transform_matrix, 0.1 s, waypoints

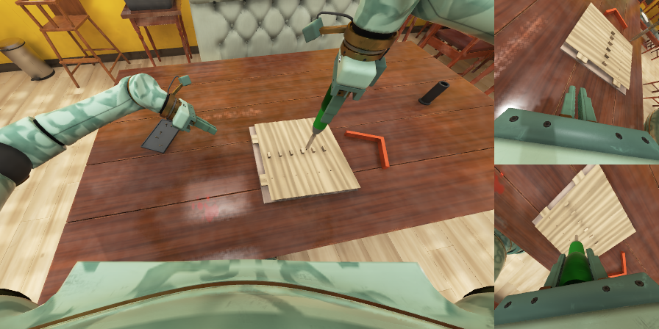R 465 -181 241, 0 1 -100, 95 -31 0, 37. L 545 116 88, 2 -73 -68, -88 -33 33, 7. Base. Head 0 60. Camera 175 0 500, 50 0 -87, 0 -100 0
right matrix: 0.309 0.951 -0.003 0.465 0.951 -0.309 0.005 -0.181 0.004 -0.004 -1.000 0.241; gripper: 0.037
left matrix: 0.470 -0.883 0.017 0.545 -0.595 -0.331 -0.732 0.116 0.652 0.334 -0.681 0.088; gripper: 0.007
base: 0.000 0.000 0.000
head: 0.001 1.046

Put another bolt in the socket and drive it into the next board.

right matrix: 0.518 0.856 -0.008 0.441 0.856 -0.518 -0.001 -0.243 -0.006 -0.006 -1.000 0.219; gripper: 0.020
left matrix: 0.688 -0.726 0.011 0.560 -0.628 -0.603 -0.492 0.190 0.364 0.331 -0.871 0.078; gripper: 0.009
head: -0.009 1.043
